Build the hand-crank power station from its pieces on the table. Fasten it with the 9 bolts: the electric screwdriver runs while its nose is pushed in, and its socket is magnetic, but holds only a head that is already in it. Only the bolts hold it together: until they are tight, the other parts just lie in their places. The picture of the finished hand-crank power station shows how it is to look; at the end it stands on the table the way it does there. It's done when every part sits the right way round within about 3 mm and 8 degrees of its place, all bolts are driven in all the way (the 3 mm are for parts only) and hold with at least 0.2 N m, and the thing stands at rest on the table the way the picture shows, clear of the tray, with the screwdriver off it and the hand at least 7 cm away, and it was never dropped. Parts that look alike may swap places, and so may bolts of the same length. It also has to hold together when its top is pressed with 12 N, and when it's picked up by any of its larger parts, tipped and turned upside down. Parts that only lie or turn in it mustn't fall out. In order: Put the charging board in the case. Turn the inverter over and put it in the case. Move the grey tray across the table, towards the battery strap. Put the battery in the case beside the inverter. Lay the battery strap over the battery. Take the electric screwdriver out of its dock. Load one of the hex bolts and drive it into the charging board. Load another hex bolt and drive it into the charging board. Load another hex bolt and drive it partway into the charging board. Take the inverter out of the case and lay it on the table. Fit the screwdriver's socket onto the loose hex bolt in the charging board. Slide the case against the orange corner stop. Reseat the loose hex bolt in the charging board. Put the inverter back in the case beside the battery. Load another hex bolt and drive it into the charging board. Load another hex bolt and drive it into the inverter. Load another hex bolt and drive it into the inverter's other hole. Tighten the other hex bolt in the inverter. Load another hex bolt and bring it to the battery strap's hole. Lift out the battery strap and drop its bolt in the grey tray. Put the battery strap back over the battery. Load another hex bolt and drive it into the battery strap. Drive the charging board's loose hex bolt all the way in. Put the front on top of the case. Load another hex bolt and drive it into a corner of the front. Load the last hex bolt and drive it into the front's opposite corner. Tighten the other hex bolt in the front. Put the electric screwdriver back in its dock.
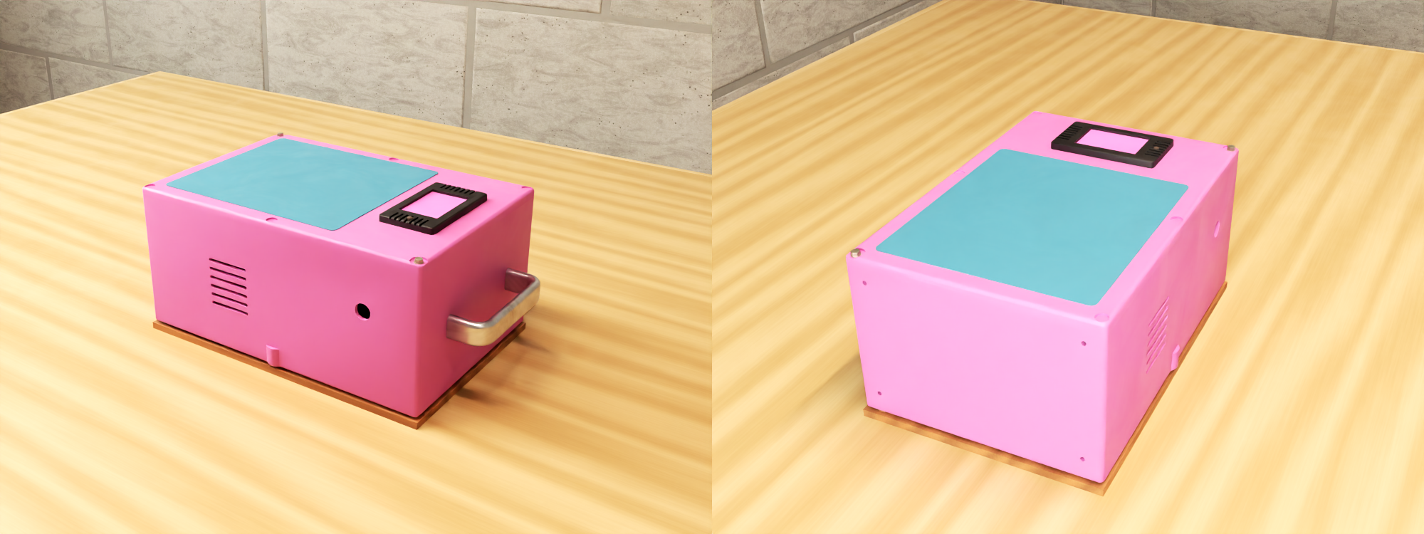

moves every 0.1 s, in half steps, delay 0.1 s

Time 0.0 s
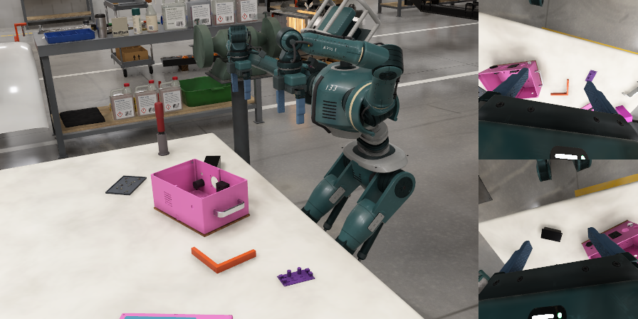C522 R495631735501600500538500407110e493605804 L530617622500600500538500407110e600585637

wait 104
R500498500 L500498500
R500488500 L500488500e500488500
R500472500e500472500 L500472500e500472500
R500458500e500456500 L500458500e500456500
R500452500e500452500 L500452500e500450500
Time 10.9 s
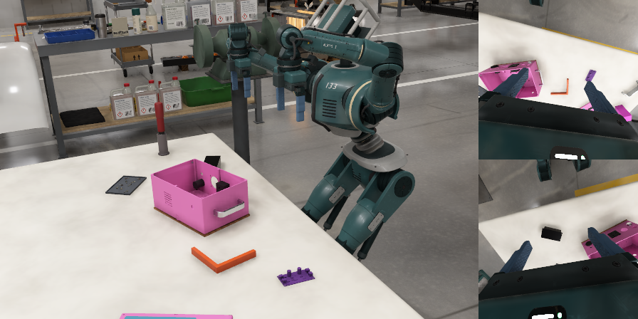C522 R495628735501600500538500407110e493602804 L530614622500600500538500407110e600582637

R500454500e500454500 L500454500e500452498
R500466500 L500466500e502464498
R500486500 L500486500
hold
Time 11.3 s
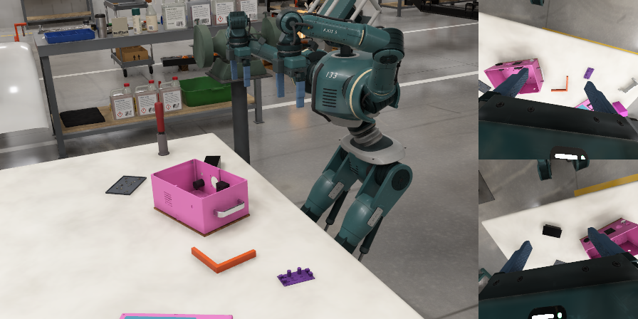C522 R495619735501600500538500407110e493593804 L530605622500600500538500407110e600573637

hold
hold
hold
hold
hold
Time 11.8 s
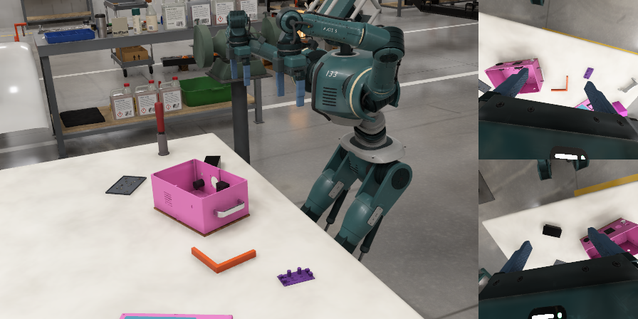C522 R495619735501600500538500407110e493593804 L530605622500600500538500407110e600572637

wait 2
L502502496498502500500
L504504490494502500500
L507508482492504500500
L509512474488508500500
L511514468484510497500
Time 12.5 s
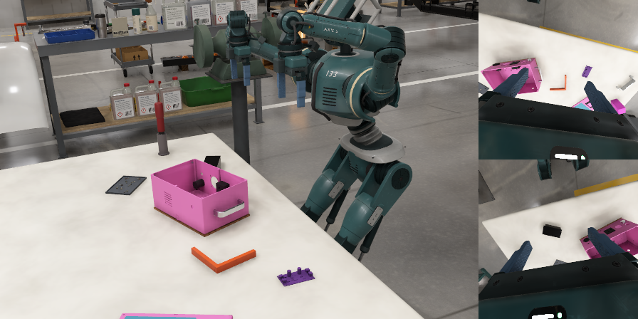C522 R495619735501600500538500407110e493593804 L531606620500600497536497407110e601573637

L515518461480512497500e518500499
L518520455478516497500
L520520451476520495500
L522522445472522493500e526504495
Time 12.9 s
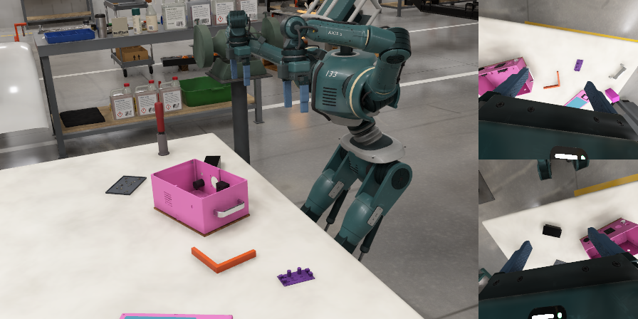C522 R495619736501600500538500407110e493593804 L534610612501599483527484405110e605573636

L524522441468526491500
L524522441466532489500
L524522441464536487500e534510493
L522524441465540485500
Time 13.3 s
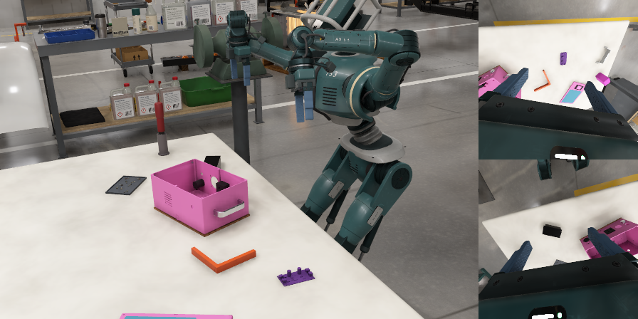C522 R495619736501600500538500407110e493593804 L539614600502592462507462408110e611575634

L518522445463544481500e538514495
L514524448461550479500
L506522456461554481500e544522494
L495524468461558485500
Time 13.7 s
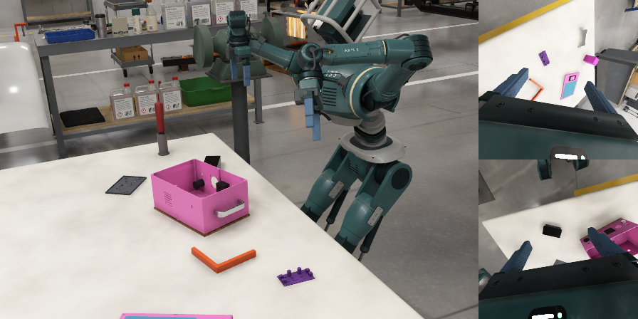C522 R495619735501600500537500407110e493593804 L543619588497578438472440425110e619579632

L481530483464560495500e554538490
L464532505477554513500e556542490
L453526522493542534500e554548490
L447516532512532554500e548554490
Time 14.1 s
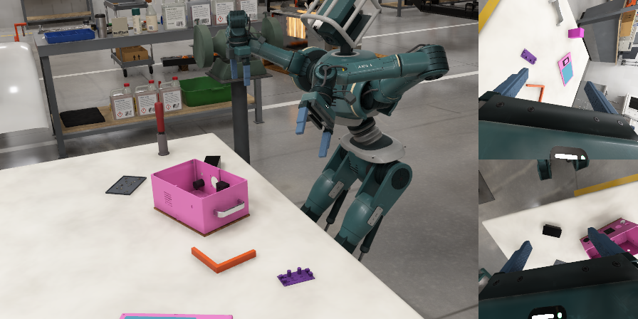C522 R495619735501600500538500407110e493593804 L539625584470562427446426460110e630586630

L443500536528522567500e542556492
L439478536537518575500e534558491
L437454532539518579500e524560489
L441430528535522581500
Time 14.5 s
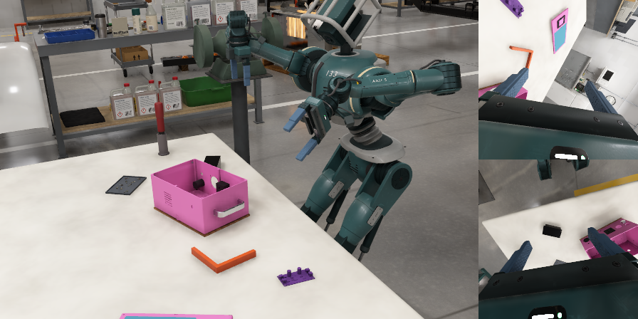C522 R495619735501600500537500407110e493593804 L527626592432548445476414455110e639598628

L449414526527528577500
L457402528513534571500
L467400535502540562500
L476410547492546554500
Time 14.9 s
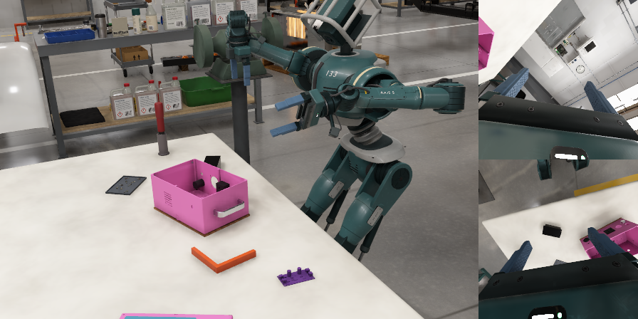C522 R495619735501600500538500407110e493593804 L516609597406510468512422439110e641611626

L486428562486550542500e480538487
L489450576481554529500
L491478588477558517500
L493502592474558505500
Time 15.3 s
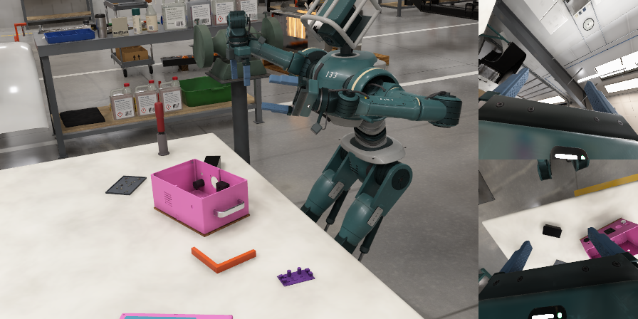C522 R495619735501600500538500407110e493593804 L512594609402479503515421440110e638619623

L495528588472556491500e463526485
L497552582471552479500e460518487
Re500498502 L501568570469546469500e460508489
L506584556467542461500
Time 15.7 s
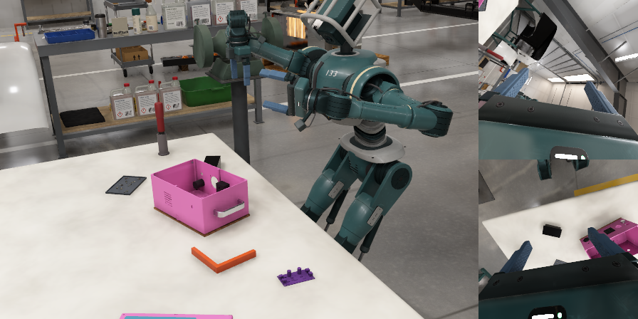C522 R495619735501600500538500407110e493592804 L511598628412488545489411455110e630624620

L512596548462542447500e454494488
Re500500498 L517610535456536436500
L520602507460522438500e458480492
Re502506498 L525590483464510441500
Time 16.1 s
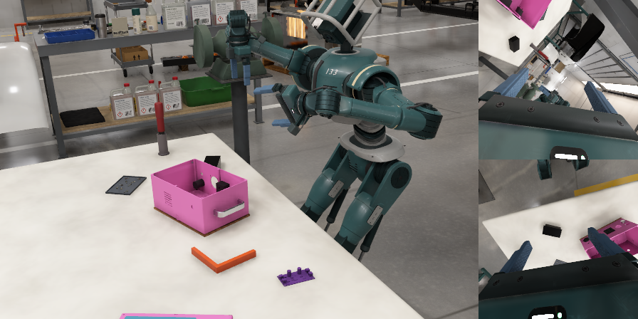C522 R495619735501600500538500407110e493592804 L513616637428527564452414484110e622624618

L531570467462502443500e470470497
Re502506498 L534568453462494443500
L536546445464490449500e476464501
L540542441466484449500
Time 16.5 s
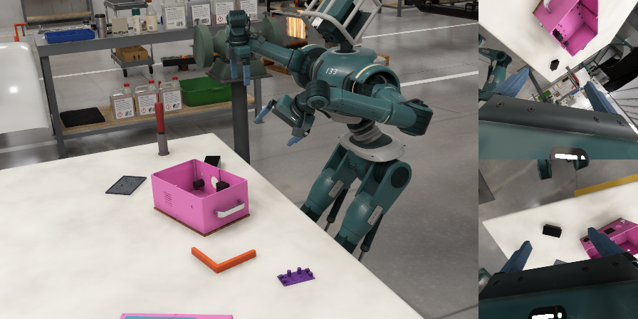C522 R495619735501600500537500407110e493592804 L519632630451569553420440504110e615620617

L540518439468482455500e482466503
L542514440470480457500
L540502441471478463500
L540496449473478469500e490476502
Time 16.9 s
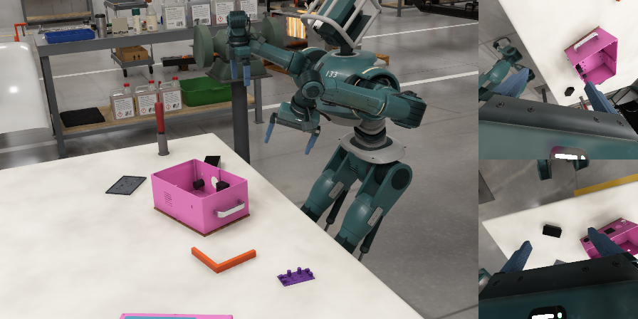C522 R495619735501600500538500407110e493593804 L528638617474592529404472503110e610615617

L538492453475478471500
L534488459479480475500
L527488467483482481500
L523488475485486485500
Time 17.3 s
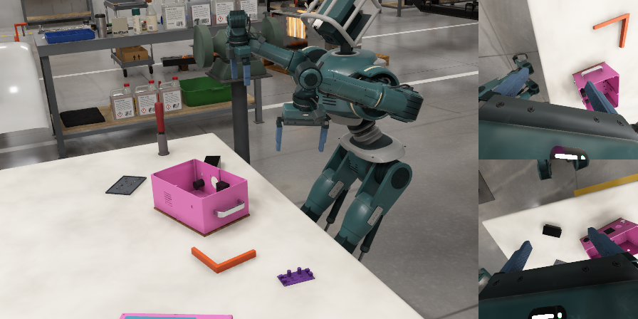C522 R495619735501600500538500407110e493593804 L536637607492599509401493490110e608610617

L519490481488488488500
L510494488492492492500e498488504
L504496494
hold
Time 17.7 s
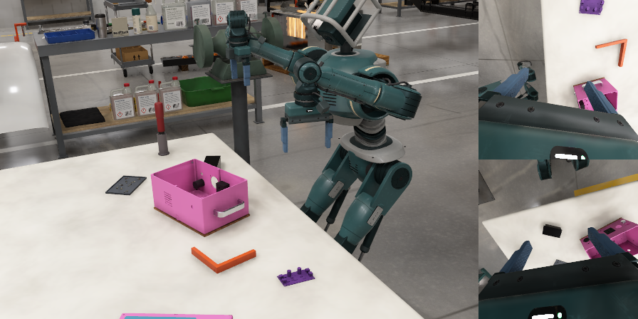C522 R495619735501600500537500407110e493593804 L540635603501600500402501481110e607608618

hold
hold
hold
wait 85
B504499502
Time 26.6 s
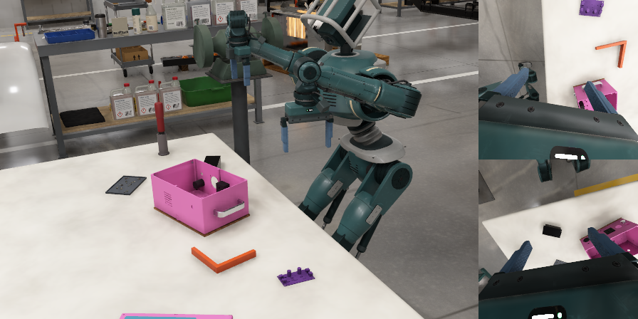C522 R495619735501600500538500407110e493593804 L540634603501600500402501481110e607608618

B514496506
B528493512
B541490518
B552487523
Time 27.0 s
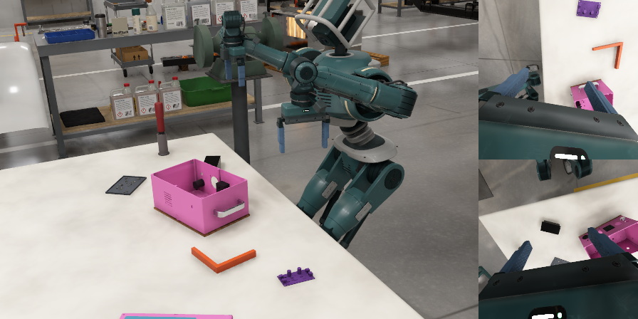C522 R488619732501600500540500408110e487593801 L536634601500600500402500479110e604608618

B558485525
B560485527
B558486526
B555487524
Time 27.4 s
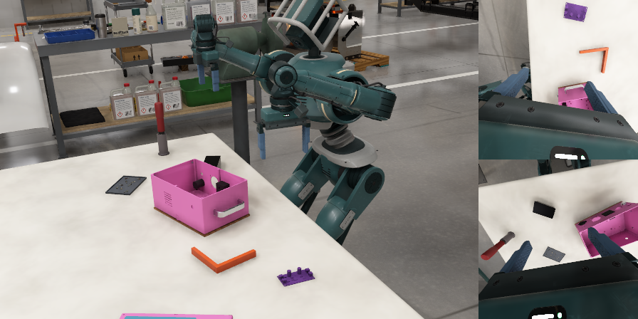C522 R464619720501600500547500411110e460593790 L522634593501600500404501472110e590608615

B546488520
B535491516
B522494510
hold
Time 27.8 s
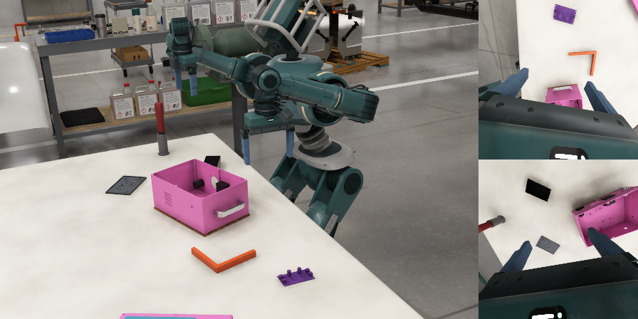C522 R447619710501600500551500414110e437593778 L512634586501600500406501466110e578608611

hold
L504498502
hold
hold
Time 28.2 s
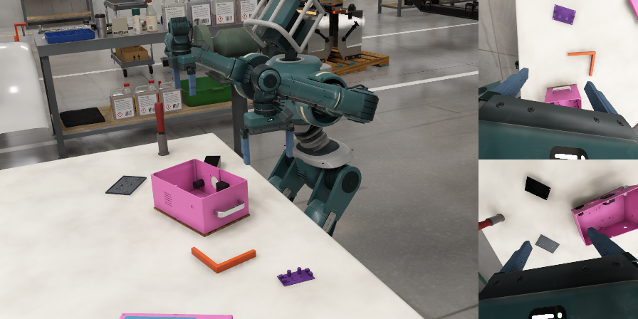C522 R447619709501600500552500414110e435593777 L512634586501600500406501466110e576608611

hold
hold
hold
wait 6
L500500500500500500488
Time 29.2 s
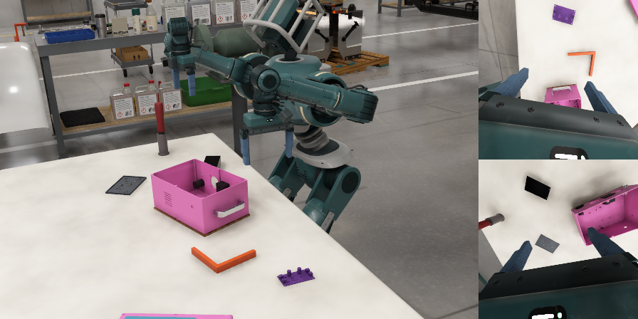C522 R447619709501600500552500414110e434593777 L512634585501600500406501466110e576608611

L502504494
L507512484
L515530469
L522548457
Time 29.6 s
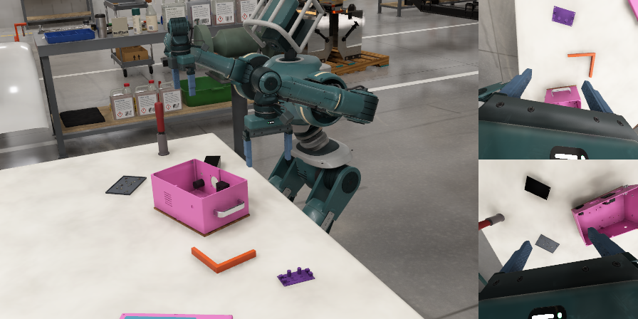C522 R447619709501600500552500414110e434593777 L513636583501600500406501466098e577608611

L526568451
L524580453
L522588455
L520590457
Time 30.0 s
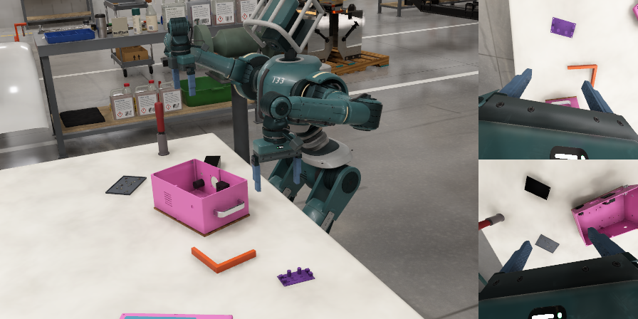C522 R447619709501600500552500414110e434593777 L518651573501600500406501466098e580613611

L518590459
L515590463
L515588465
L517588463
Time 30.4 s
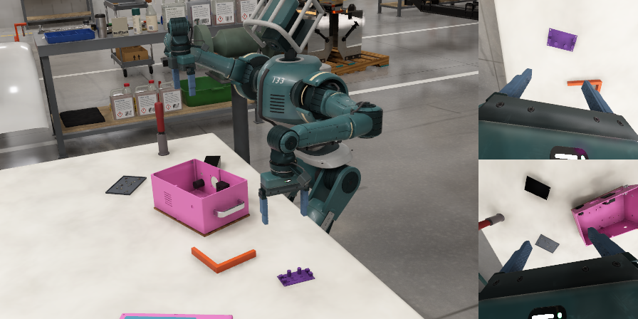C522 R447619709501600500552500414110e434593777 L521670565501600500406501466098e581618610

L515584463e486512495
L515580463
L513562470
L509542482
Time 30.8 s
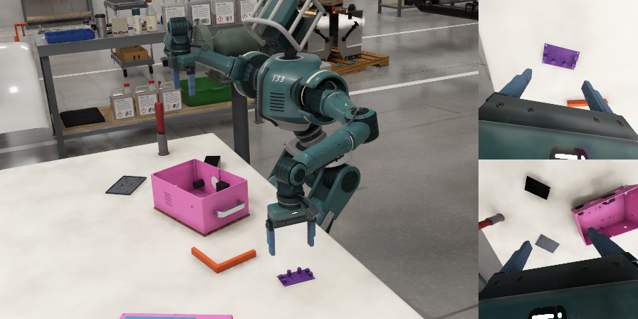C522 R447619709501600500552500414110e434592777 L525688557501600500406501466098e578622609

L504520490
hold
hold
hold
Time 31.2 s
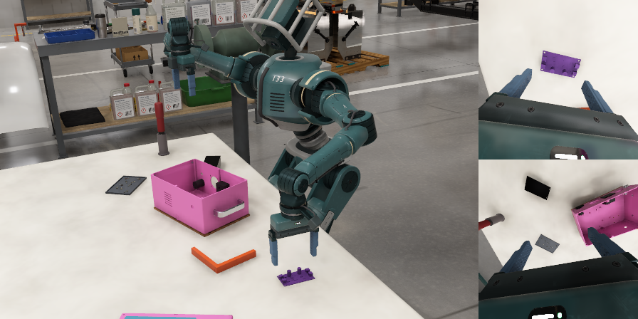C522 R447619709501600500552500414110e434592777 L526692555501600500406501466098e576624609

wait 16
L500502500
L498508498
L498516498
L500524500
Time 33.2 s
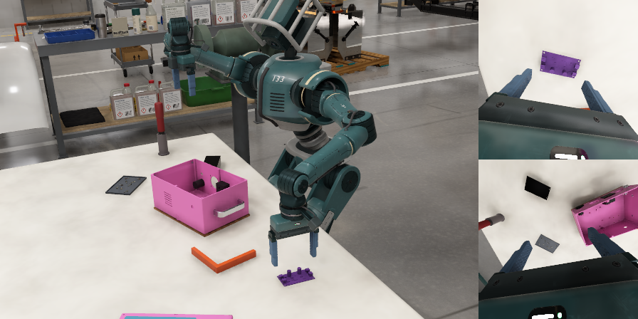C522 R447619709501600500552500414110e434592777 L526693555501600500406501466098e576624609

L500530500
L500532500
L498530500
L500524500
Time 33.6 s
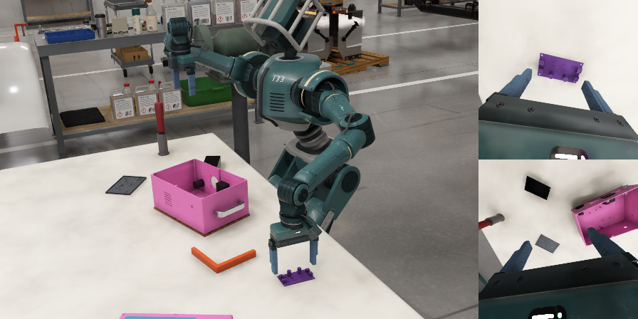C522 R447619709501600500552500414110e434592777 L526699555501600500406501466098e575625609

L500518500
L502512500
L500508500
hold
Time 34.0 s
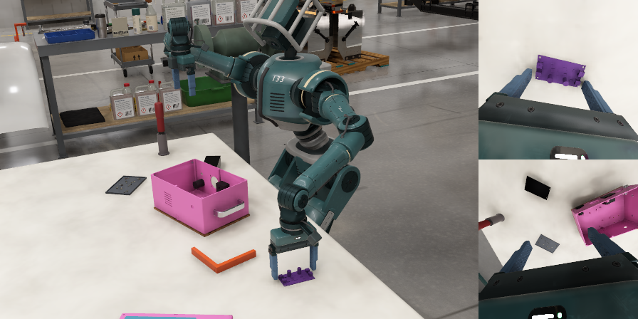C522 R447619709501600500552500414110e434592777 L526703555501600500406501466098e574627609

hold
L500500500498500500460
L500500500498500500460
L502500500500500500460
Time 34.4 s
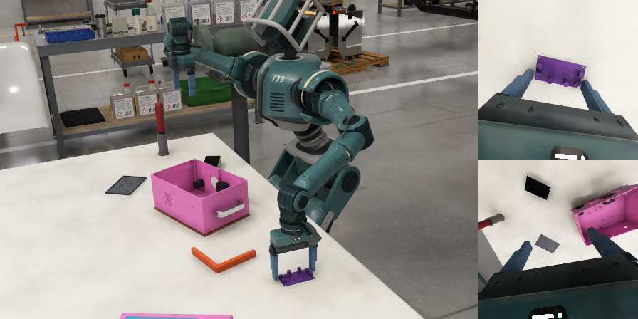C522 R447619709501600500552500414110e434592777 L526703555501600499406501466090e574627609

L500500500500500500460
L500500500500500500490
L500500500500500500490
L500498500500500500490
L500494500
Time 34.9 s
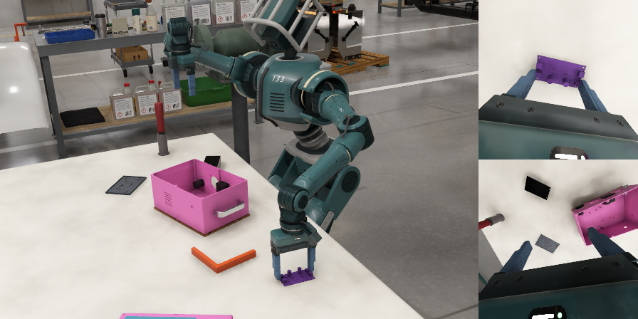C522 R447619709501600500552500414110e434592777 L526703555501600499406501466084e574627609

L500486500
L500476500
L498466500
L500460500
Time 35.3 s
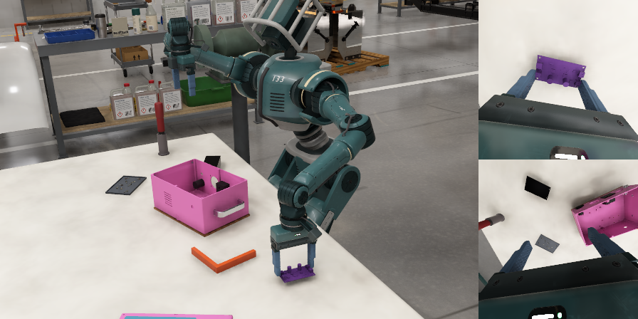C522 R447619709501600500552500414110e434592777 L526699555501600499406500466084e575626609

L500462500
L500472500
L502484500
L502492500
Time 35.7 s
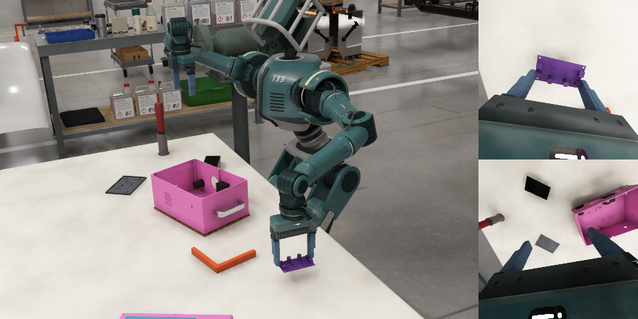C522 R447619709501600500552500414110e434592777 L526692555501600499406500466084e576624609

hold
hold
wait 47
L500498500500502500500
L498490504500510500500
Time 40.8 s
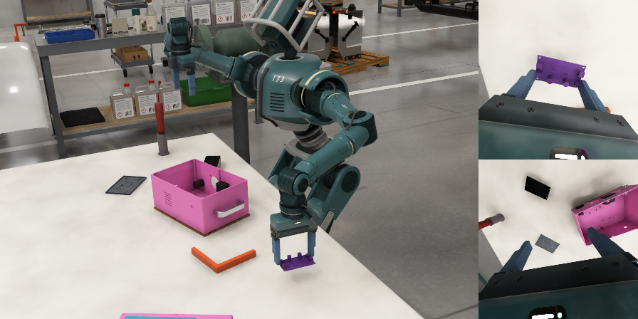C522 R447619709501600500552500414110e434592777 L526692555501600499406501466084e577624609

L494480510500520500500
L485466523502538500500
L475454537502554500500
L464446553500566500500
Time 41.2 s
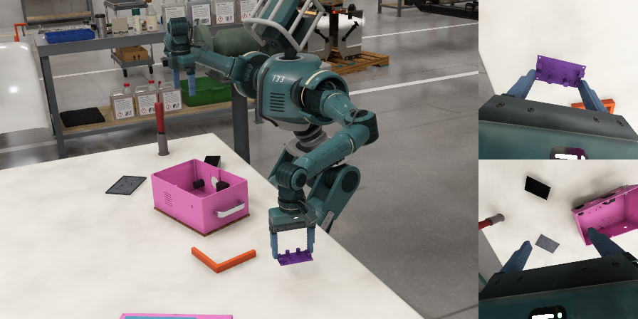C522 R447619709501600500552500414110e434592777 L525688557501600499402501481084e578623609

L456448562500568500500
L449454570502568500500
L447462574502566500500e490484500
L445468580502564500500
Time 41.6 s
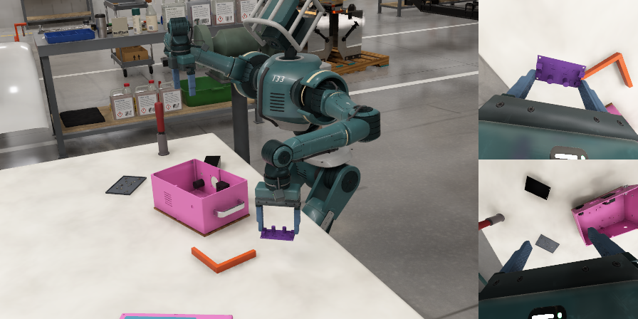C522 R447619709501600500552500414110e434592777 L516677570500600499404501529084e579621610

L445474582500558500500
L445478584502556500500
L445480582502556500500
L443484582502556500500
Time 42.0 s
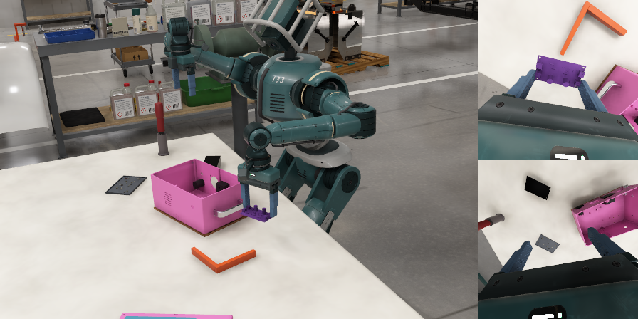C522 R447619709501600500552500414110e434593777 L504671587500600499427501568084e576618609

L443488582500556500500
L443488584500556500500
L441488588502558500500e446482500
L439490588502560500500
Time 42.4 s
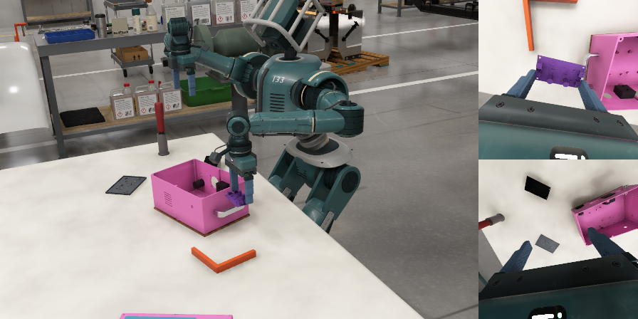C522 R447619709501600500552500414110e434593777 L491668605500600499461501592084e566616608

L439494586500562502500
L441498586500564502500
L441498584502568502500
L445500576502570500500
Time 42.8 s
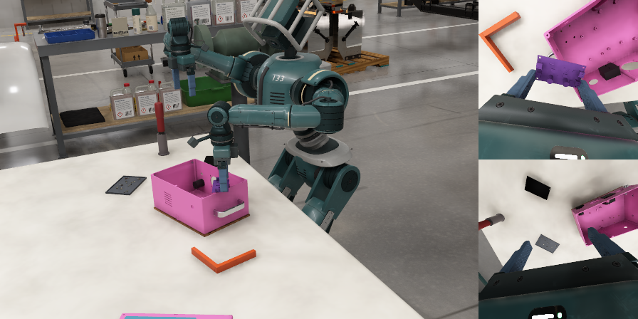C522 R447619709501600500552500414110e434592777 L478667623500600499506501600084e553614610

L451504568500572500500e437494518
L460506557500568502500
L468506547502562502500
L481504531502546500500
